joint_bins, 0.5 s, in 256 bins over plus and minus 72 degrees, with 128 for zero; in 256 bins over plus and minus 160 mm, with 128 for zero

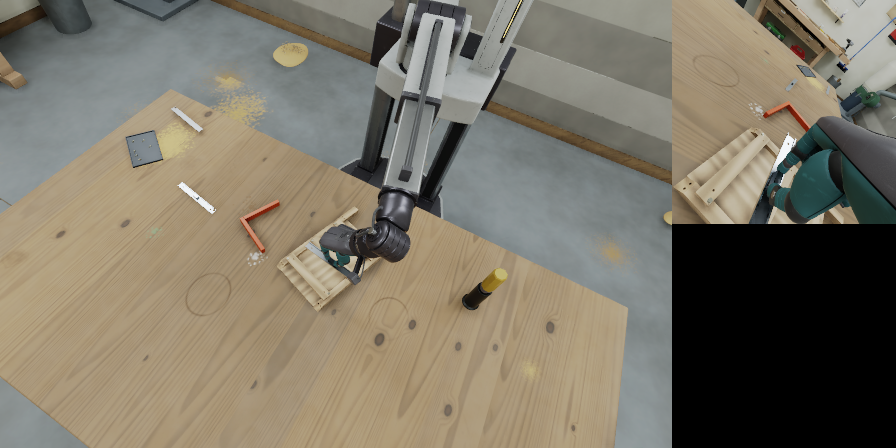R joints -15 84 235 -35 -99 112, 735 72 130, -1 -1 -100, -13 -99 1, 0, tips 15 34 122, 16 62 122, 7 32 70, -8 29 64, -17 31 56. Torso joints 660. Base. Camera 1120 234 943, -50 -21 -84, -50 86 7

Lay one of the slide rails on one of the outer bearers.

135 120 155 131 130 140 0 128 128 128 128 128 128 128 128 128 128 128 128 128 128 128 128 128 128 128
